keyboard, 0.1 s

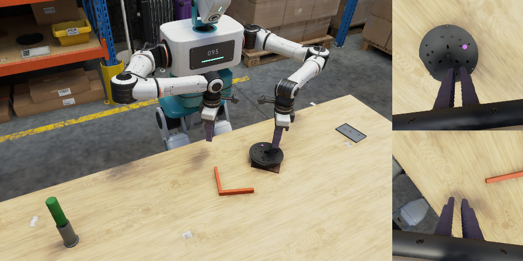R 56 819 920, -1 100 2, -26 1 -97, 15. L 323 845 906, 0 100 -3, 16 3 99, 12. Base. Camera 927, 0 65 76, 100 0 0

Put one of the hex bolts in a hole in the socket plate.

L> d21 f2 w7 q7
